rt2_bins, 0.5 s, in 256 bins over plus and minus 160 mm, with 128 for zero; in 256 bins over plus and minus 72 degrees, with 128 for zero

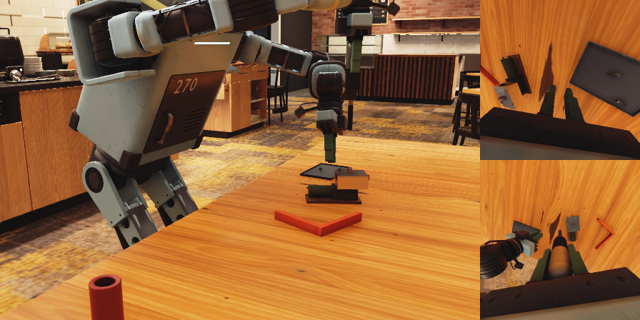R 523 59 314, -1 -1 -100, 52 -85 0, 32. L 448 145 64, 18 -37 -91, -3 93 -38, 18. Base. Camera 853 -1081 369, -48 85 -24, 87 49 -1

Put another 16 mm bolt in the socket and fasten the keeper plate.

0 128 128 128 128 128 128 255 107 155 127 158 130 57 213 128 128 128
